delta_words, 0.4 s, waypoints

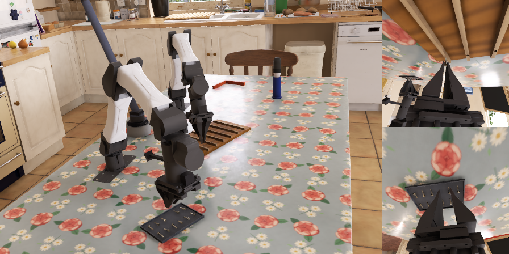R -102 593 908, 4 100 -4, 70 0 72, 22. L -1 587 1292, 11 87 -49, 97 0 23, 6. Camera 1389, -3 38 92, 100 7 0

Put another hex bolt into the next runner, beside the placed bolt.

R right 5 down 12 away 3 tipaway 0 close 8 L down 3 tipaway 0 close 3
